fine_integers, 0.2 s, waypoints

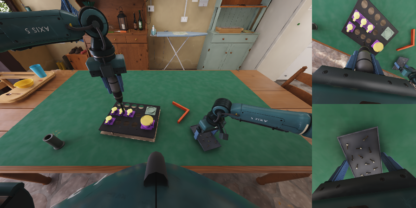R 400 -264 26, -1 0 -100, -26 97 0, 96. L 449 158 291, 1 0 -100, 26 -97 1, 35. Base. Head 0 44. Camera 112 0 535, 72 0 -70, 0 -100 0
39970,-26374,2629,4069,-31087,66,9586,44860,15828,29070,31091,4091,117,3509,0,0,0,6,7690

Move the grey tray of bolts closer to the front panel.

39867,-26383,2305,4065,-31097,73,8587,44793,15850,29211,31086,4090,133,2545,0,-6,0,7,7683
